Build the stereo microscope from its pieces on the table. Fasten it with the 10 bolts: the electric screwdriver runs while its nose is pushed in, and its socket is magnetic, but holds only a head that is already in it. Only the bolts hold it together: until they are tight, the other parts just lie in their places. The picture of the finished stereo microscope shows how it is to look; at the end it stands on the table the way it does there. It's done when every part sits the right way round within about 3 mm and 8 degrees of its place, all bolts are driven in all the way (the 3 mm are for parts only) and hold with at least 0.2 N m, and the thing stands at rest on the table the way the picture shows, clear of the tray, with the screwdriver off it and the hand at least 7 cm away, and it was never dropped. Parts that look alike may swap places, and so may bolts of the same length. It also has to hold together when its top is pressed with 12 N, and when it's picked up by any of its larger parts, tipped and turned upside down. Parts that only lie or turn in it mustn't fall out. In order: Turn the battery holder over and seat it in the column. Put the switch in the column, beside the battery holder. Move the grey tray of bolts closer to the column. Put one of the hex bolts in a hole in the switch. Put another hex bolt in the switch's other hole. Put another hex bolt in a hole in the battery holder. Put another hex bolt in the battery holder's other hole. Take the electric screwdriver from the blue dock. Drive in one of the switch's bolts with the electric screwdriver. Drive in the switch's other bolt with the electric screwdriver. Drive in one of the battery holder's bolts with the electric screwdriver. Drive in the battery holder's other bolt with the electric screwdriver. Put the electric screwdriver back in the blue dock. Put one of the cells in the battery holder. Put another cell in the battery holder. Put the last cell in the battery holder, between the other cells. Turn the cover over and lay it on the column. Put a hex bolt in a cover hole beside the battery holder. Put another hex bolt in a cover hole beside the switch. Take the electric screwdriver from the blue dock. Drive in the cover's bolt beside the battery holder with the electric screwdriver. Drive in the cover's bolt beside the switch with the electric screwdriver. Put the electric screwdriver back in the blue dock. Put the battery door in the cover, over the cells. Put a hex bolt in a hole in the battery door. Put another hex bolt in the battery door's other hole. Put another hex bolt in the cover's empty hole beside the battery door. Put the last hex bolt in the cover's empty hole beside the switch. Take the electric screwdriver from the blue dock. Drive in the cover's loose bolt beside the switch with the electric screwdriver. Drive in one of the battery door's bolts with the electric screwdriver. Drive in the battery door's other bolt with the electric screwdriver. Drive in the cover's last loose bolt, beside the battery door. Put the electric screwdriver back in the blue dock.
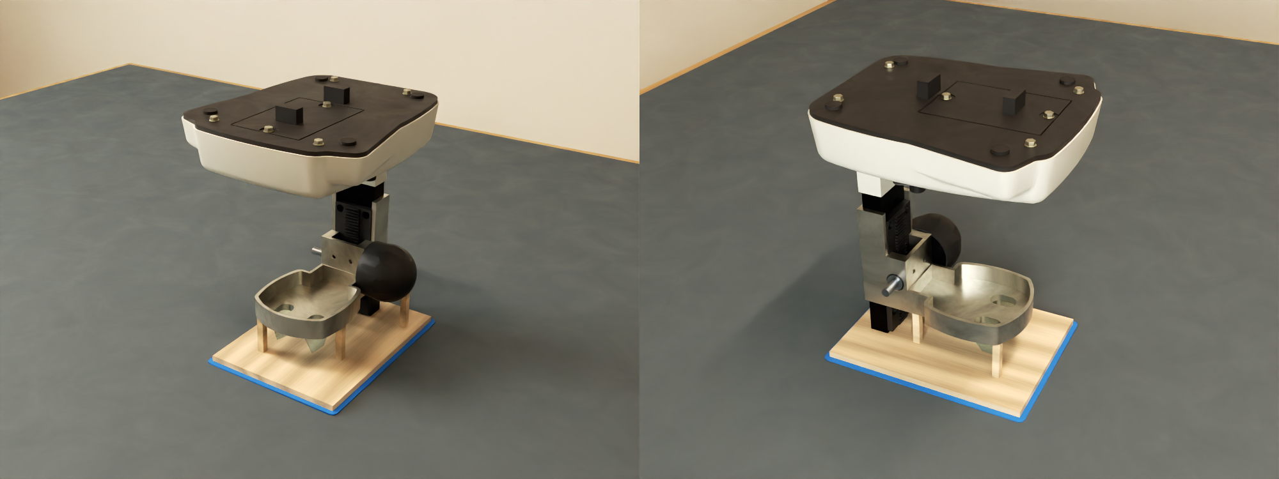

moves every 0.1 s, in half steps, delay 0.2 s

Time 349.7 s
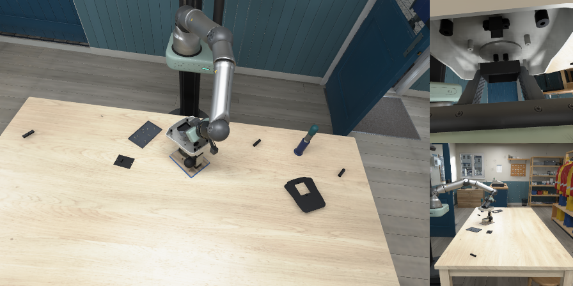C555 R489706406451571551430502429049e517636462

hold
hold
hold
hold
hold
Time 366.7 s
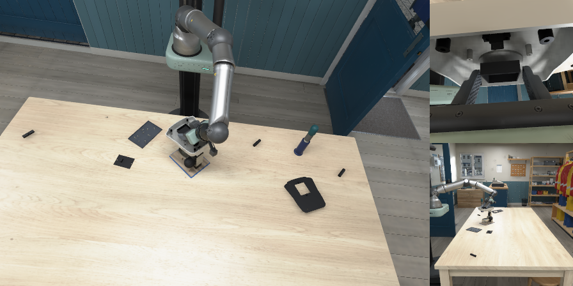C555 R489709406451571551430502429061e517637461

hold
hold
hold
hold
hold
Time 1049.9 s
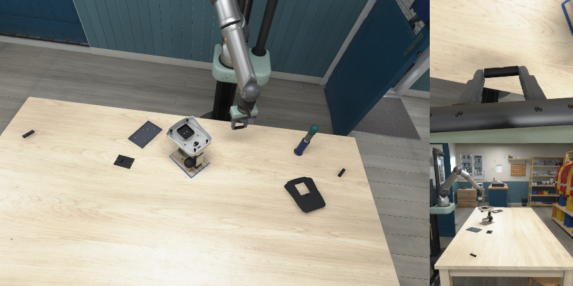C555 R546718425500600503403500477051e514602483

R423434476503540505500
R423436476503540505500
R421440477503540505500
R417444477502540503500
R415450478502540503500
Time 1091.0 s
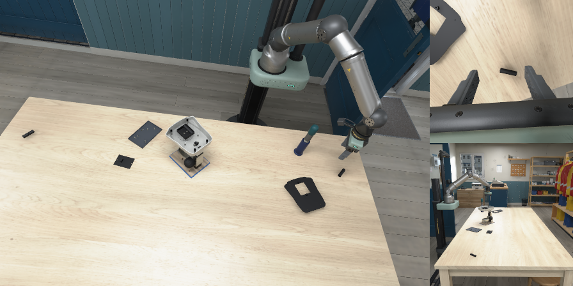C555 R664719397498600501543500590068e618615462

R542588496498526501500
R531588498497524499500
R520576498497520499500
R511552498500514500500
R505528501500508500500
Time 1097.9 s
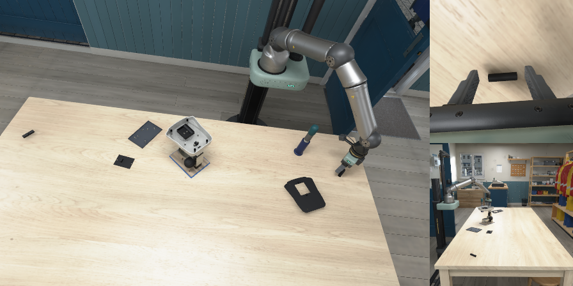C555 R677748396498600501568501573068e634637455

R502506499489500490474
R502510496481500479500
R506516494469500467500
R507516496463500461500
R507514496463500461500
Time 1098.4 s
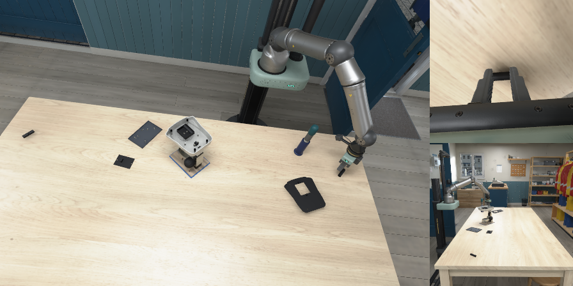C555 R678750395506600493568501573024e632633455

R502510496472502472500
R502506499484502484500
R503506498493500492500
R502510496
R504508495
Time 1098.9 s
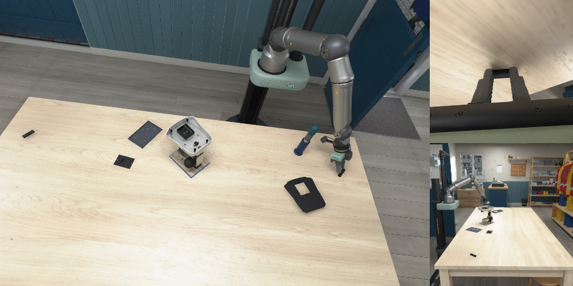C555 R679754395533588466569502572024e625629455

R505506497504500502500
R504502495510500508500
R508502493514500515500
R510502489516500519500
R510502489518500519500
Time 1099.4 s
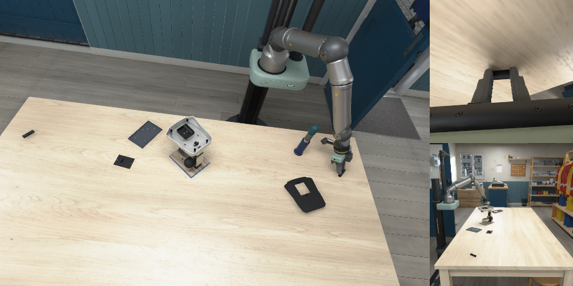C555 R680755394532589468569501573024e626631454

R510502489518500519500
R510502489518500519500
R510504489518500519500
R510504489518500519500
R509504488517500520500
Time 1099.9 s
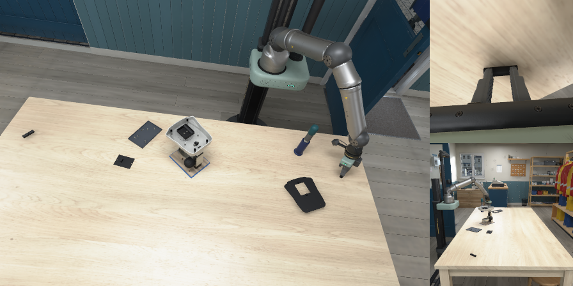C555 R684753390514598486568501573024e633639453

R509504488516500519500
R507504491513500513500
R504504495508500509500
hold
R502500499
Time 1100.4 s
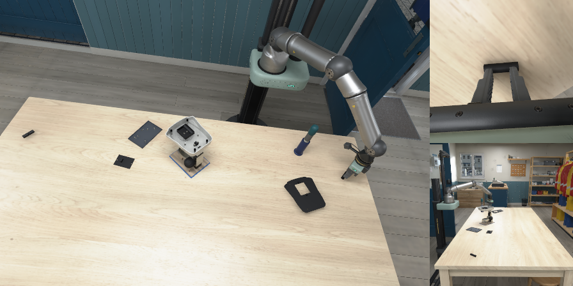C555 R686753388499600500568501573024e640651452

R500496500
R498492501500500500540
R492486510500500500540
R482482517500500500529
R478480522
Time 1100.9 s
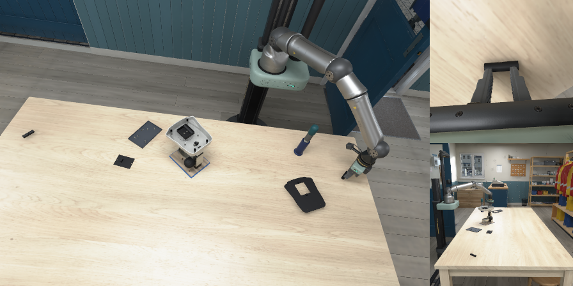C555 R686752388498600501568501573054e640649452

R477482521
R485490514
R494496506
hold
hold
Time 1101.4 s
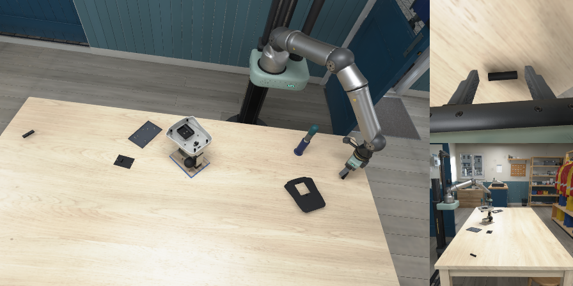C555 R681748393498600501568501573068e637641454

R500500500
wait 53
R500500500500500500497
R502502499
R503504498500500500497
R509510492
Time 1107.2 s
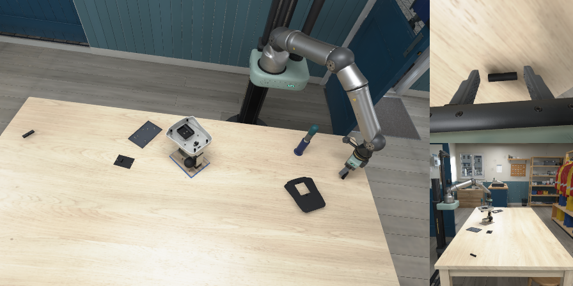C555 R681748393498600501568501573065e637641454

R515516486
R514520485
R511518487
R507516491
R505512497
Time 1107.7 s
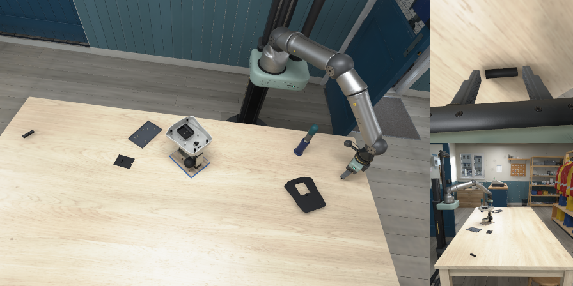C555 R684752390498600501568501573062e639646453

R502508499
hold
hold
R500500500500500500497
hold
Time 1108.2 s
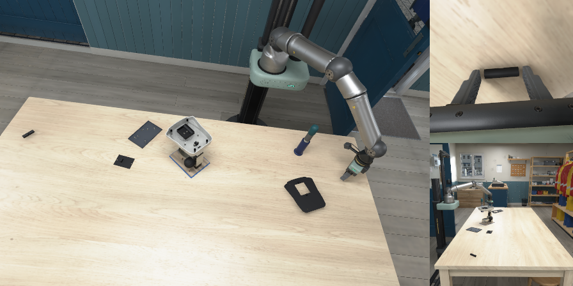C555 R685754389498600501568501573062e640650452

R500500500500500500497
hold
R500500500500500500497
hold
R500500500500500500497
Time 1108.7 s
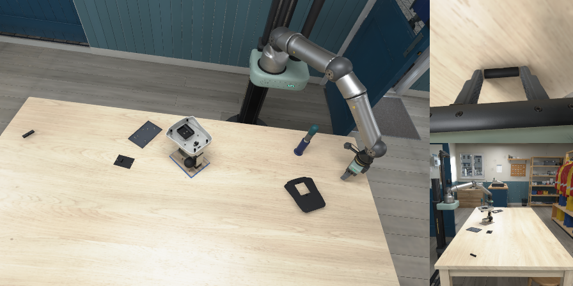C555 R685754389498600501568501573053e640650452

hold
R500500500500500500497
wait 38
R500498500
R500492500
R498484501
R489474502500506500500
R478464502500514500500
R455454503503524501500
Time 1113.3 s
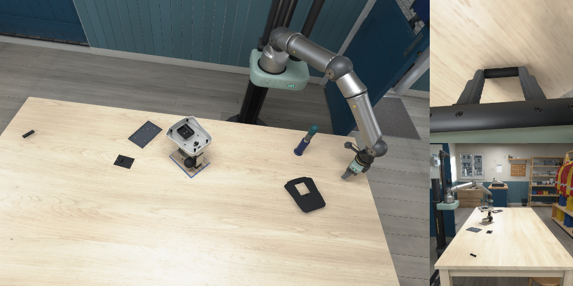C555 R684752389498600501569501573051e639647453

R433446505504538502500e457440507
R419440504504546502500
R415438506504548502500
R414438507504548502500
R414440507505548504500
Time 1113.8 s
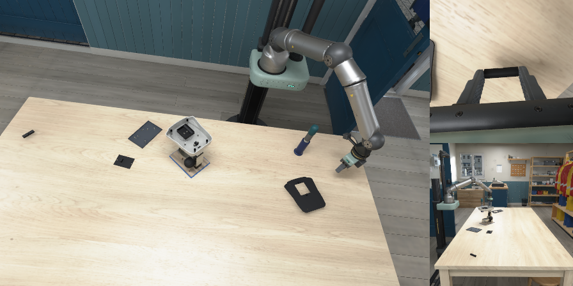C555 R671739390497600503586501551051e631634454

R413440506503548505500
R414438505503548505500
R414438505503548505500
R414440505503548505500
R417440505503548505500
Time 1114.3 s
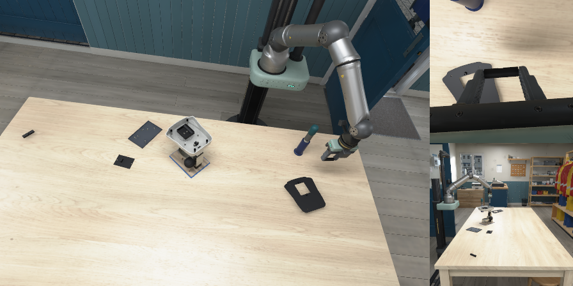C555 R644720392496600507600504502051e618615462

R415440506503548505500
R414438507503548505500
R413436506503548505500
R416440503501546506500
R420444506501544506500
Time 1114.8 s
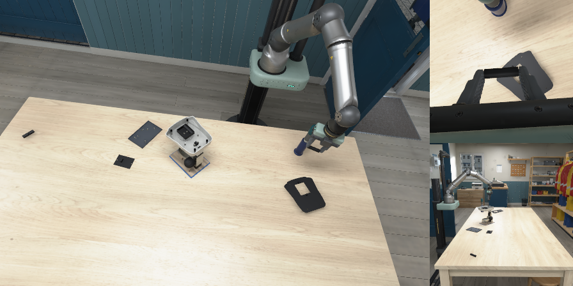C555 R623705394496599511592508461051e612607468

R439458506503534505500
R463474504502522503500
R482488501501510502500
hold
R499500498
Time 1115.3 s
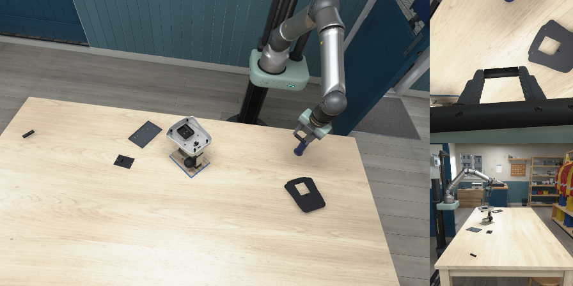C555 R605692395496599514572512432051e606602472

R501500497499500503500
hold
R503500501500500500500
R500502500
hold
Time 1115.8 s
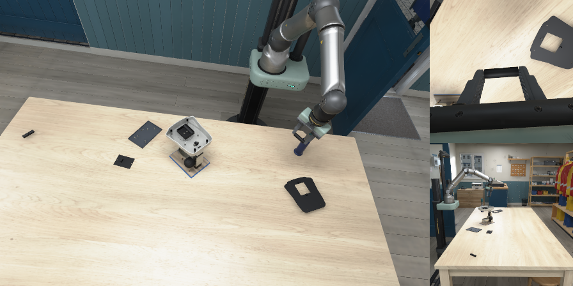C555 R604691395495599514571513431051e607602472

hold
hold
B500498500
B500493500
B500485500
B500475500
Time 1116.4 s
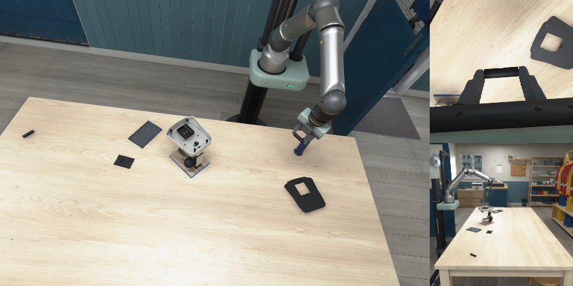C555 R603692395495599514571513431051e605602472

B499467500
B499459500
B500453500
B500447500
B499442500
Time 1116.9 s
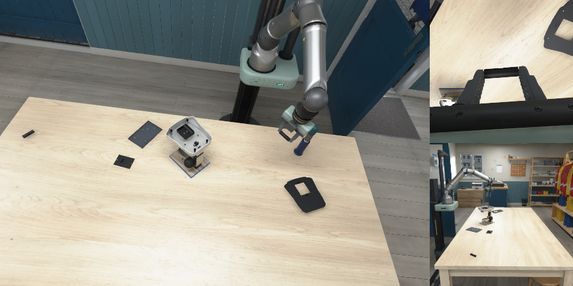C555 R587691396495599514571513431051e592602473

B499438500
B499434500
B499432500
B499431500
B499432499
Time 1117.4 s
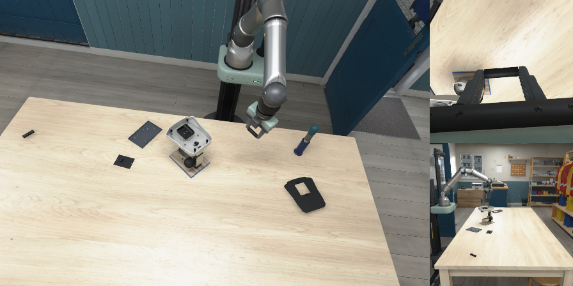C555 R553692399495599514571513431051e559602476

B499433499
B499435500
B500439500
B499443500
B499448500
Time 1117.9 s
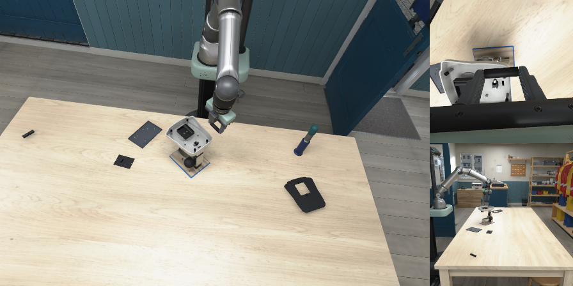C555 R512691402496599514571513431051e514602479

B500454500
B499461500
B499469500
B500477500
B500486500
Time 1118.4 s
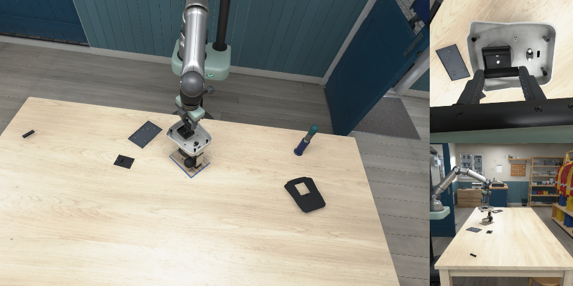C555 R488691404496599514571513431051e490602482

B500494500
hold
hold
hold
hold
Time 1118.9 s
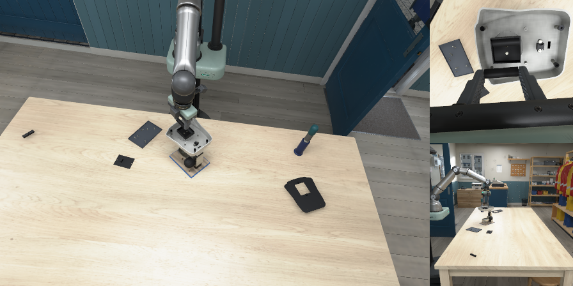C555 R484692404496599514571513431051e487602482

hold
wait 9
R500502500
R500506500
R501516502
R503524501
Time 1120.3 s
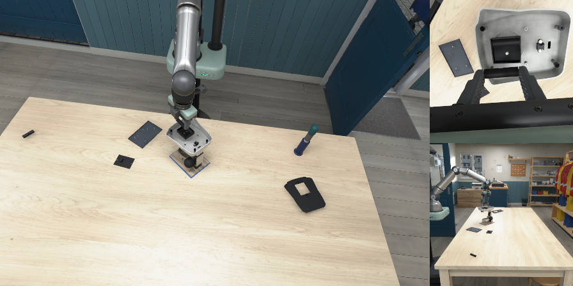C555 R484692404495599514571513431051e487602482

R503530501
R503530501
R500526500
R500518500
R500512500
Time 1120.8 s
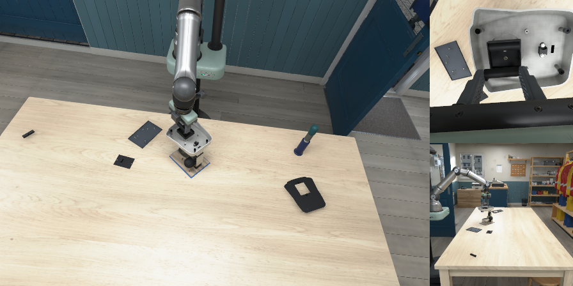C555 R485699405495599514571513431051e487604480

R500508500
hold
hold
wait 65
R500504500
R502510499499498498500
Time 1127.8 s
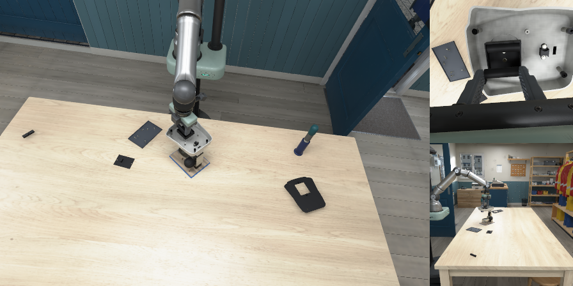C555 R485701405495599514571513431051e487605479

R503514501
R503514501
R505508497498500501500
R504504495497500499500
R502502499495500496500
